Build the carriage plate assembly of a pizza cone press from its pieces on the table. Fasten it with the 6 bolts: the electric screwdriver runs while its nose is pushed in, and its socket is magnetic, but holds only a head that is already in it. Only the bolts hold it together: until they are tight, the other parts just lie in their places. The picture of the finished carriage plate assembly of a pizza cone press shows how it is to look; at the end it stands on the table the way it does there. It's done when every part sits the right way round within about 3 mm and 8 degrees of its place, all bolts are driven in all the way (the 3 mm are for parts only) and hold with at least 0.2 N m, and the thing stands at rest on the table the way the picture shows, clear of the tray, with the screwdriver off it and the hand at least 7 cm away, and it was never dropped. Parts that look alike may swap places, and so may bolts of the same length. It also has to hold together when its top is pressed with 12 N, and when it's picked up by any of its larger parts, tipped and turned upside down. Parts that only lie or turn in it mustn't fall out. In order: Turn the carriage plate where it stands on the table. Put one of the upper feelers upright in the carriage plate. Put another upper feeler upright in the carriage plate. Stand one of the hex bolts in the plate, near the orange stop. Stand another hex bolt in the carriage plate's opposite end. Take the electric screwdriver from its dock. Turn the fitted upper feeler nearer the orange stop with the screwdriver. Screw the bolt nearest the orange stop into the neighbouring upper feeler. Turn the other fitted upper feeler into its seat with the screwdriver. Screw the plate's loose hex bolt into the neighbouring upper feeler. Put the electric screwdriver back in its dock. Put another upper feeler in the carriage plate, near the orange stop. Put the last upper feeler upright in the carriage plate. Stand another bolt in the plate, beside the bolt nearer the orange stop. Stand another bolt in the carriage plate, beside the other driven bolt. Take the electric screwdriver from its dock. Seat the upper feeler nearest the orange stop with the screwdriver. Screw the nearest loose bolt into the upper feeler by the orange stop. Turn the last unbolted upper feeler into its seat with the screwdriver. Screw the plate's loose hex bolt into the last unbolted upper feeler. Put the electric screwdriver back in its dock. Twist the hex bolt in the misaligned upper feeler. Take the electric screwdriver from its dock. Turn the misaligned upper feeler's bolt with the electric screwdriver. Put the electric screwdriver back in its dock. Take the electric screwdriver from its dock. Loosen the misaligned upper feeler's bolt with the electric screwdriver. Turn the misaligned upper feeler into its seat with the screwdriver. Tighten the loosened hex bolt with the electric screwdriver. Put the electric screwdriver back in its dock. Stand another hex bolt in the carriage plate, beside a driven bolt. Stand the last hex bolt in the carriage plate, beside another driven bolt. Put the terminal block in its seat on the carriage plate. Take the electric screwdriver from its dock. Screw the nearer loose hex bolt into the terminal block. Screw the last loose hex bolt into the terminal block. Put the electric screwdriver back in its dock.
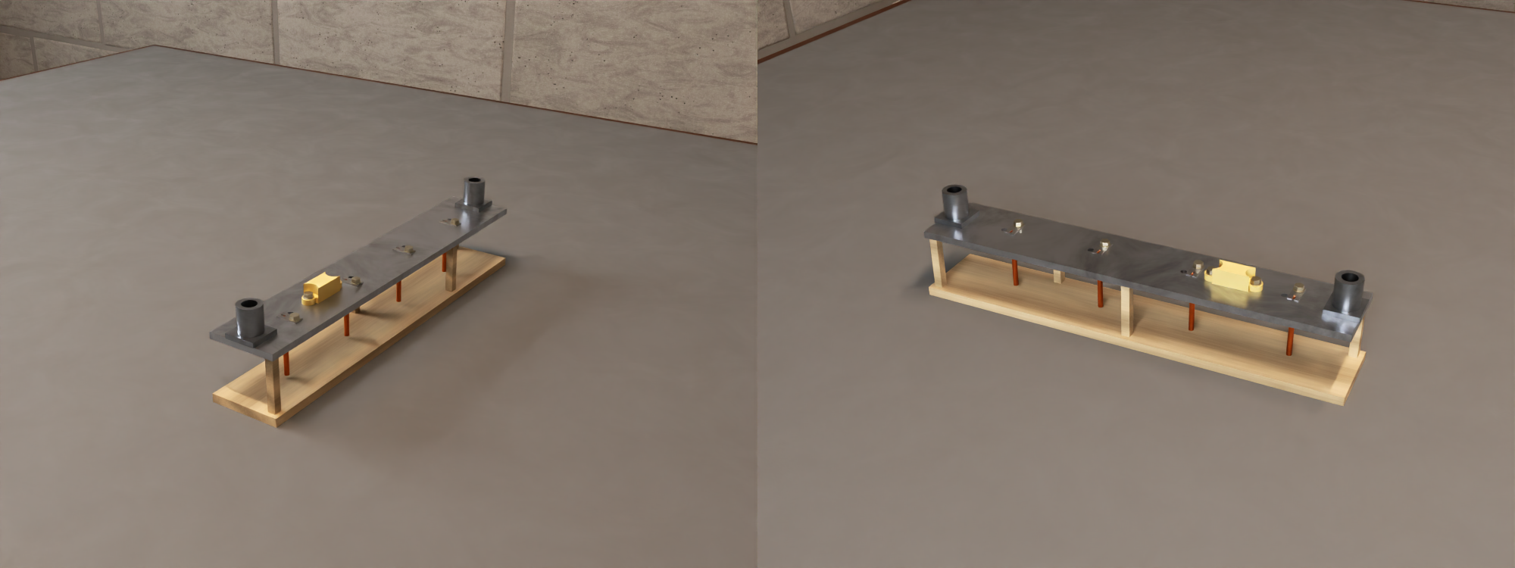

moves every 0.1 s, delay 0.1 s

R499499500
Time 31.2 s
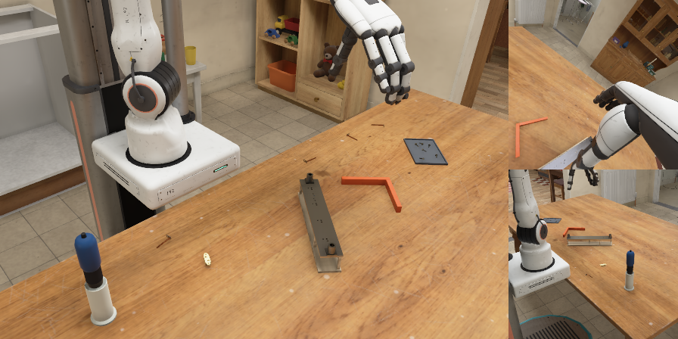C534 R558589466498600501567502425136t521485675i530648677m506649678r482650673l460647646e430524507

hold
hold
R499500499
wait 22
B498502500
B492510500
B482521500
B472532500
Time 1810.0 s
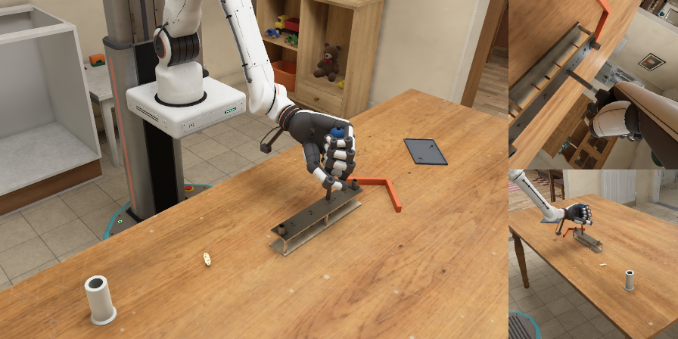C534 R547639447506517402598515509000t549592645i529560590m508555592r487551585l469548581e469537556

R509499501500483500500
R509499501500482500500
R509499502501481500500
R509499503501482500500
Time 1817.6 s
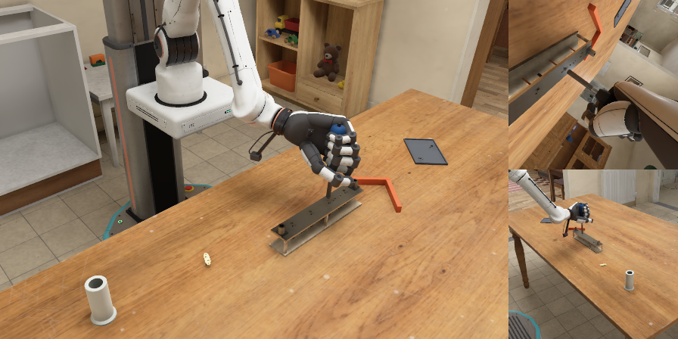C534 R552637448531516406593515534000t549592645i529560590m508555592r486551585l469549581e466538551

R491497500500514500500l499506491
R491498502501514500500
R492498503501514500500
R493497502500514500500
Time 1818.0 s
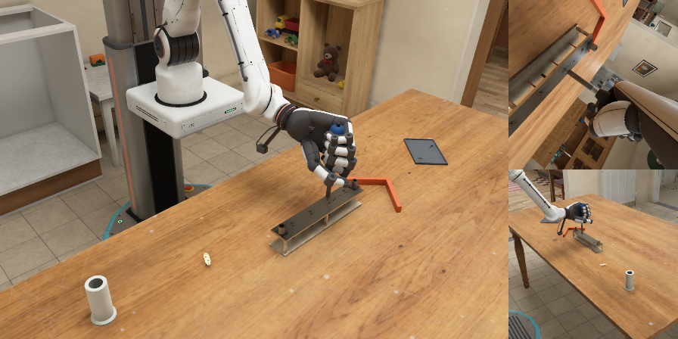C534 R548637447511516402598514514000t549592645i529560590m508555592r486551585l469548581e468536556

R493497501500515500500
R493498502501515500500i499505494r498510494l500507491
R492498502501514500500
R492498503500514500500
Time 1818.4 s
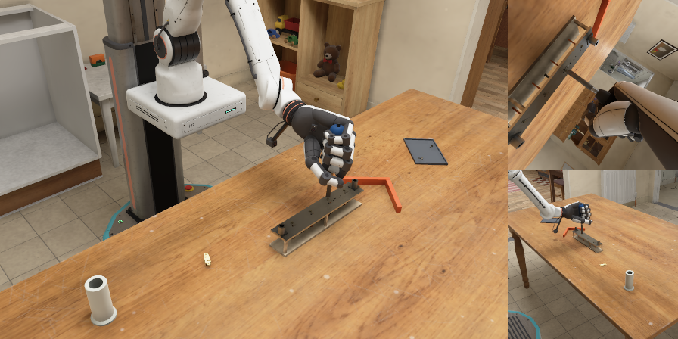C534 R543638447490517402599515493000t549592645i529560590m508555592r486551585l469548581e471536559

R493497503500514500500m499510494
R493497504500515500500
R493497504500515500500
R493498504500514500500
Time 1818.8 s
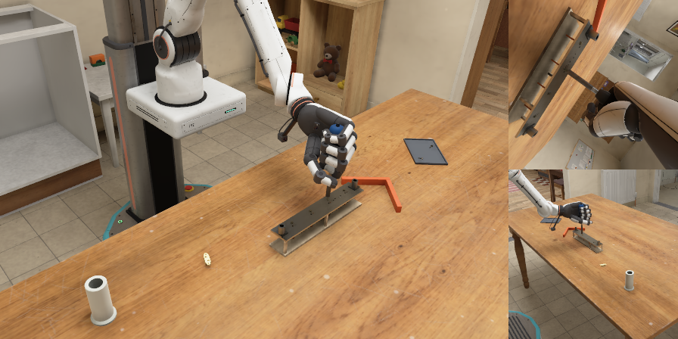C534 R539637448470517406595515473000t549592645i529560590m508555592r486551585l469549581e475537561

R494498504500514500500i500504494
R494498504500515499500
R495498505500515499500
R494498505500514500500
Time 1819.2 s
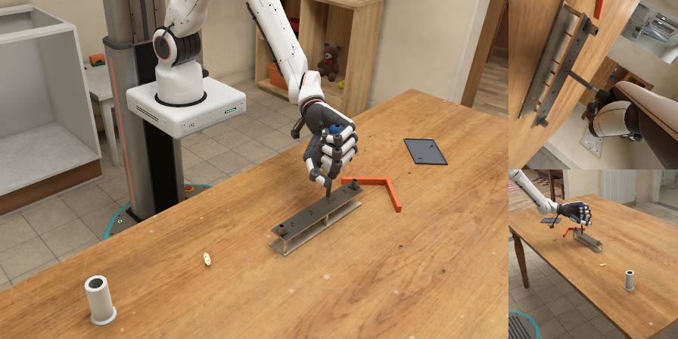C534 R535638450451517414587515453000t549592645i529560590m508555592r486551585l469549581e480539562

R495497506500514500500i501504494
R495497506500515500500
R496497506500515500500
R496498506500515499500
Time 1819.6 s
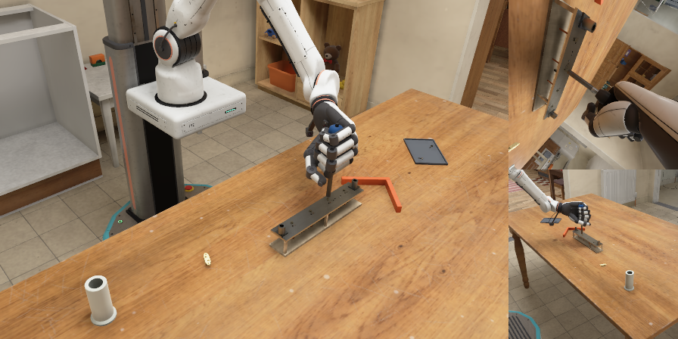C534 R532638453436517425577515438000t549592645i529559590m508555592r486551585l469549581e486542562

R496498506500514499500
R496498506500514500500i500504494
R497498507500515500500
R498498507500515500500
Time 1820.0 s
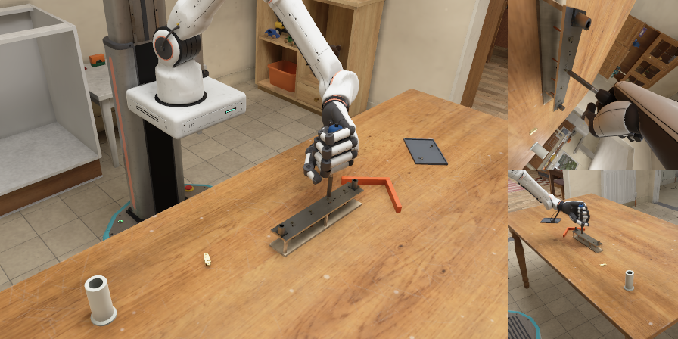C534 R528638456420517442560516422000t549592645i530559590m508555592r486551585l469549581e491547561

R497498507499514500500r499510494
R497498507499514500500
R497497507500515499500
R498497507500514499500
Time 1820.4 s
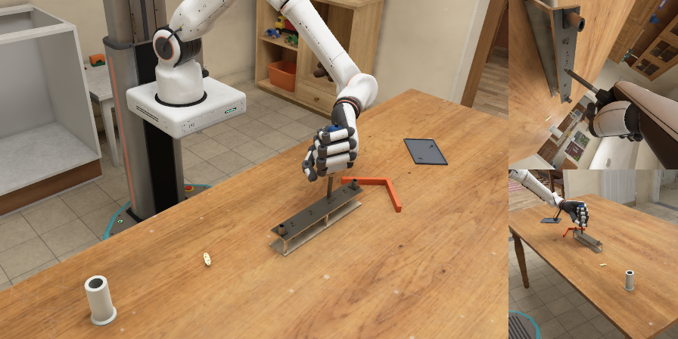C534 R526638461410517460542515411000t549592645i530559590m508555592r486551585l469549581e497553559

R498498507500514500500i499504494m500511495
R499498507500515500500
R499498506499514500500
R499498506499513500500
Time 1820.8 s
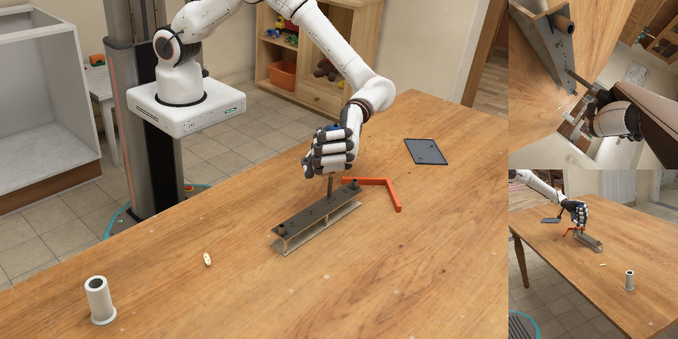C534 R525638465403518481522516404000t549592645i529560590m508555592r486551585l469549581e502560556

R499498504500510500500i500504494
R500498502500507500500
R499498500500504500500
hold
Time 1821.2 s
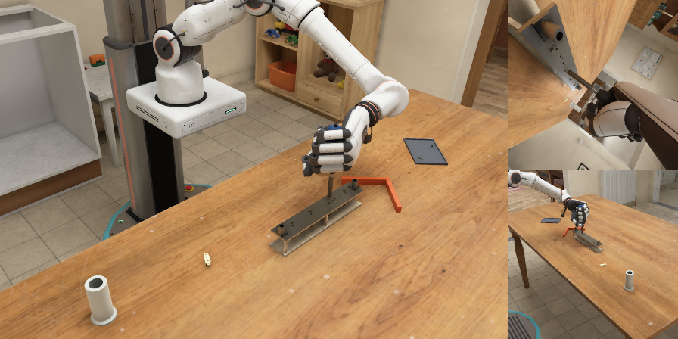C534 R525638468402517495508516402000t549592645i529560590m508555592r486551585l469549581e505567553

hold
hold
hold
Rl500506490
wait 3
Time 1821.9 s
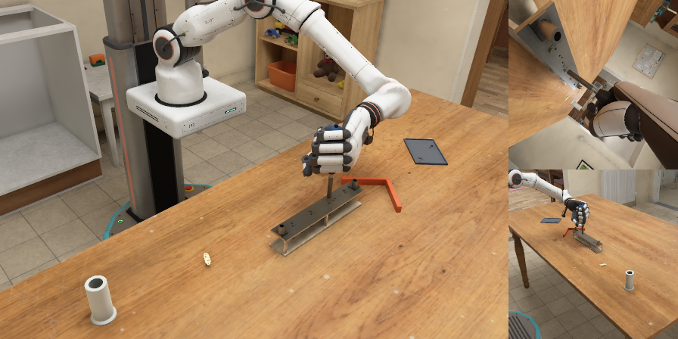C534 R524638468401516497506516401000t549592645i529560590m508555592r486551585l469549581e506568553

hold
Ri501504494
Rl500507491
hold
hold
Ri500503494
Rr499510495
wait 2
Ri499503494
R499499501
R499500501499501499500
R498500502
hold
Rl500507492
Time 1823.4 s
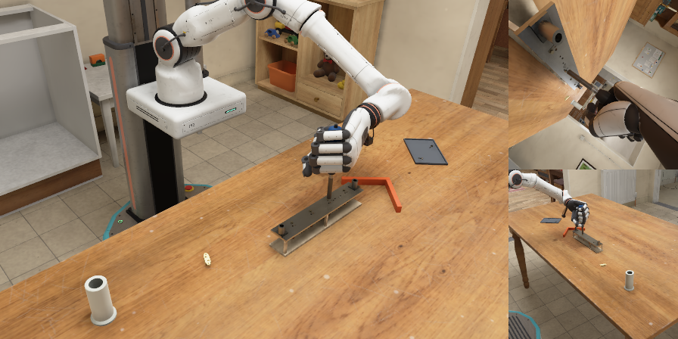C534 R524638468401516497505515401000t549592645i529560590m508555592r487551585l469549581e506568553

hold
R499499500
hold
R499499500500500500500
R498499500
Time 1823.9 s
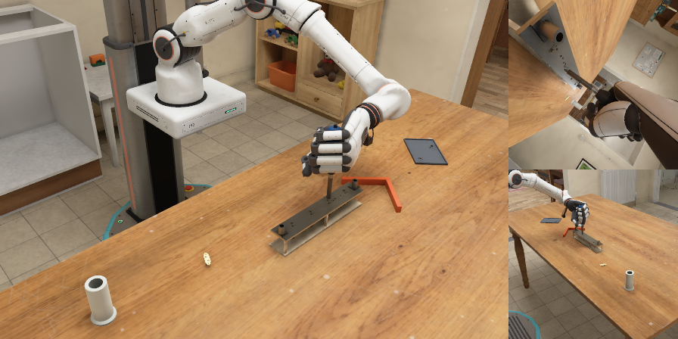C534 R524638468401516497505515401000t549592645i529560590m508555592r486551585l469549581e506568553

R498499500501499499500
R499499500r498510494
R499500500500500499500
Rm499510495
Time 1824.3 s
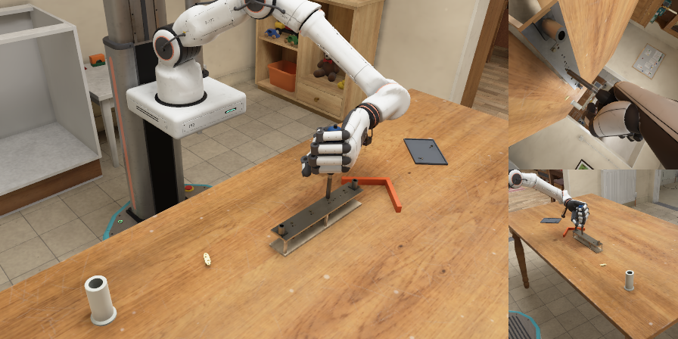C534 R524638468401516497506516402000t549592645i529560590m508555592r486551585l469549581e506568553

R499500500
hold
R499500501l500506491
hold
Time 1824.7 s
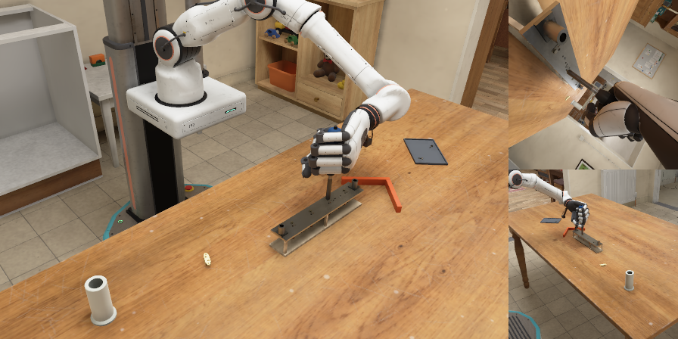C534 R524639468401516497506516401000t549592645i529559590m507555592r486551585l469549581e506568553

Ri500503495
R498499501
R498500500
hold
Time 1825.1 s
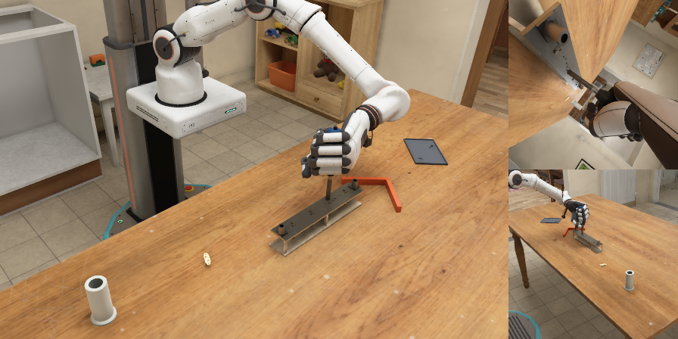C534 R524639468401516497506516401000t549592645i529559590m507555592r486551585l469549581e506568553

R499501500
R499500500
hold
Rr499510495
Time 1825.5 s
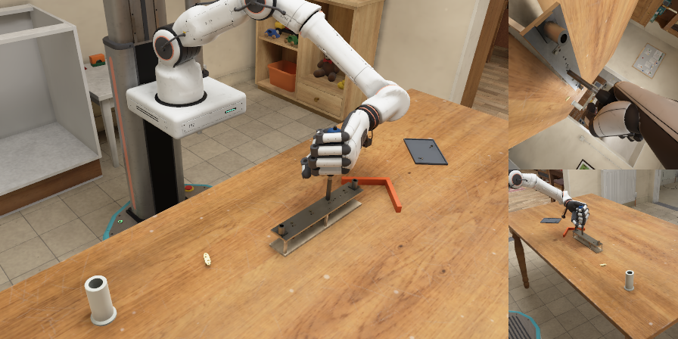C534 R524639468401516497506516401000t549592645i529559590m507555592r486551585l469549581e506568552

R499499499500498500500
R499499497500495500500m500510495
R499499497500493500500i501503495
R499499497500493500500
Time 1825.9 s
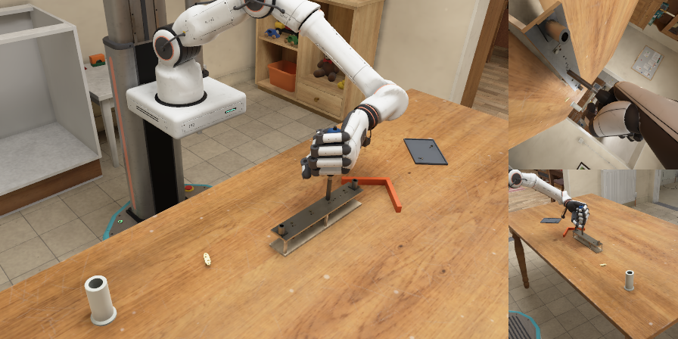C534 R524639467402516493509516402000t549592645i529559590m507555592r486551585l469549581e505567553

R499499497500493500500
R499499496500493500500r499510494
R499499496500493499500
R499499497500493499500i500503495
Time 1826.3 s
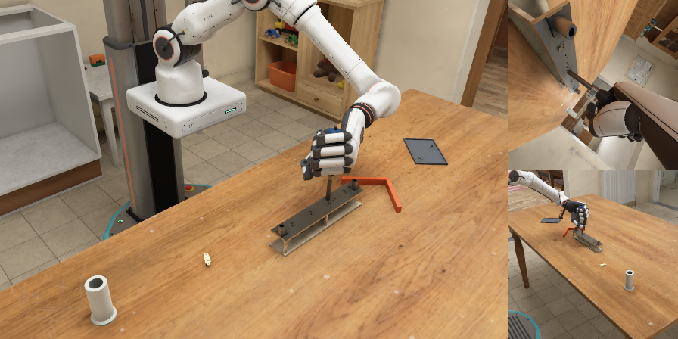C534 R524639465402516485518516403000t549592645i530559590m508555592r486551585l469549581e503563555

R499499498499495500500
Ri499503495
hold
Rl500506491
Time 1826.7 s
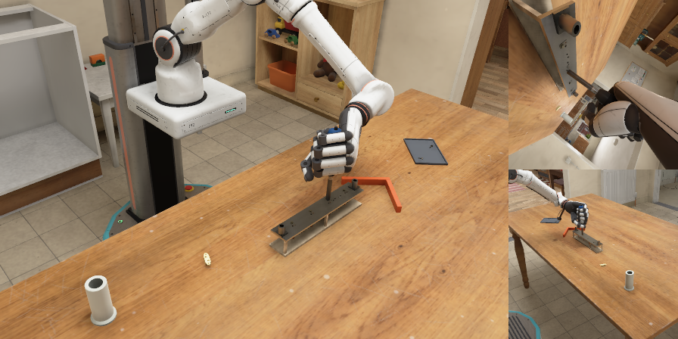C534 R525639464404516476526516405000t549592645i530559590m508555592r486551585l469549581e502560556

hold
hold
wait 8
R499499499500497499500
R500499495499491499500
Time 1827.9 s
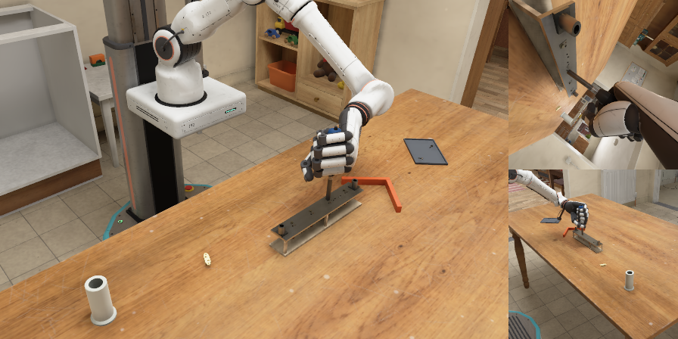C534 R525639464404516476526516405000t549592645i529559590m508555592r486551585l469549581e502560556

R500498492499486500500
R501498491499483499500
R501499491499483499500
R502499491500484499500
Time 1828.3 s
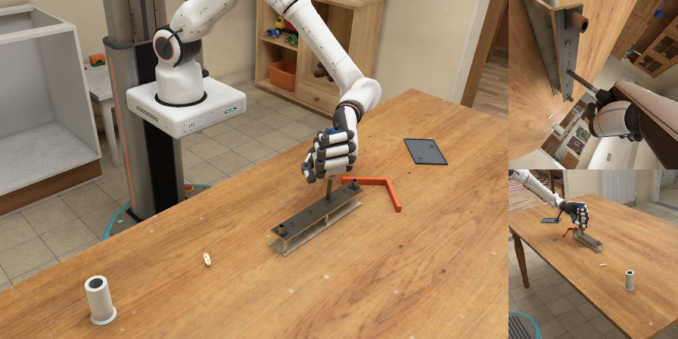C534 R526639460410515459544515411000t549592645i529559590m508555592r486551585l469549581e498554559

R502499491500484499500i500503495
R503499492500483499500
R503499492500483498500
R504498492500483499500r498510495
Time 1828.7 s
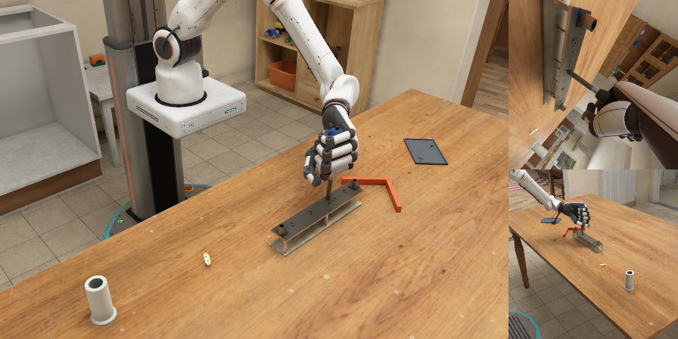C534 R529639455423515438564515425000t549592645i529559590m508555592r486551585l469549581e491547561

R504498492500483499500
R505499493500483499500
R505499494500483499500
R505499494500483499500
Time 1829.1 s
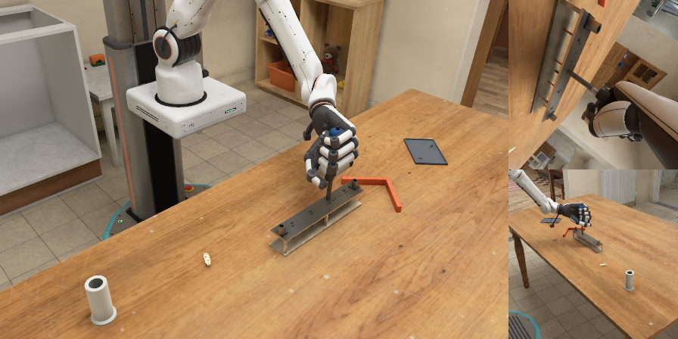C534 R533639451441515420581515443000t549592645i529559590m508555592r486551585l469549581e485542561

R506499494500483499500m500510494
R507499494501483499500
R507499495501483499500
R507498496500482499500r499510495
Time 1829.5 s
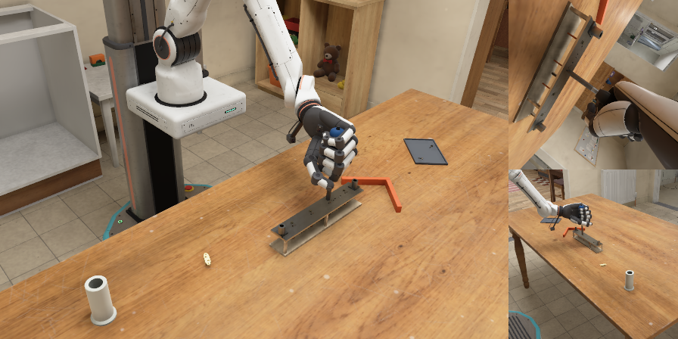C534 R537639449463515409592515465000t549592645i529559590m508555592r486551585l469549581e479539561

R507499496500482499500
R508499496501483499500
R508499497501483499500
R508499498500483499500m499511495
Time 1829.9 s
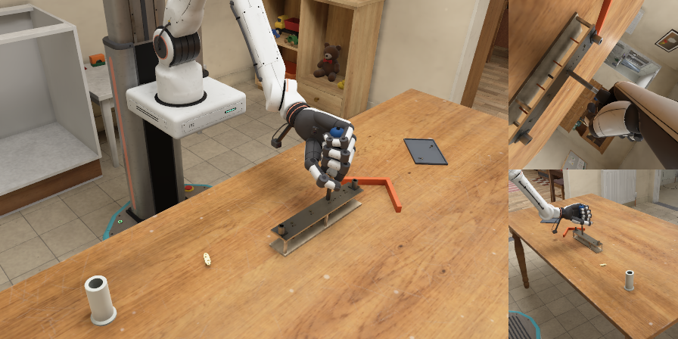C534 R542639447484515402598515486000t549592645i529560590m508555592r486551585l469549581e473537558

R507499499500485499500
hold
Ri501502495
R500499500500499500500
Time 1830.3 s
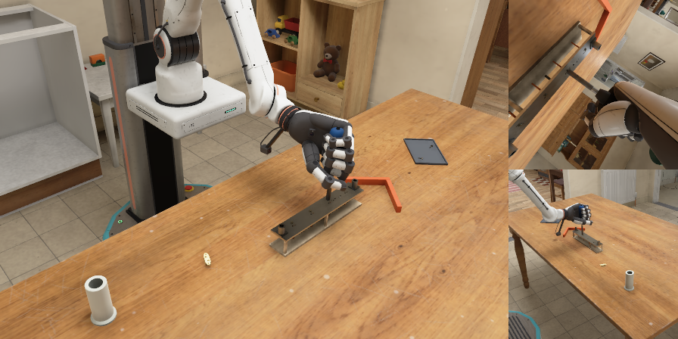C534 R546639447505515401599514508000t549592645i529560590m508555592r486551585l469549581e470537555

hold
R499499500
R499499500500499500500
R503498501500493500500i500503495r499510494
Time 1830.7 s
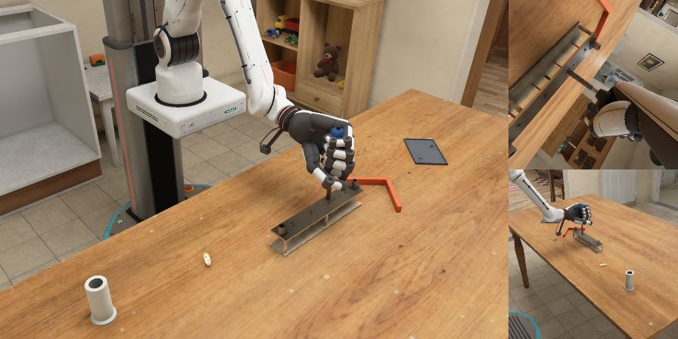C534 R547639447506516401599514509000t549592645i530559590m508555592r486551585l469549581e470537555

R507498501500486500500
R508498501500483500500i499502495
R509499501500482500500m500511495
R509499502500482500500
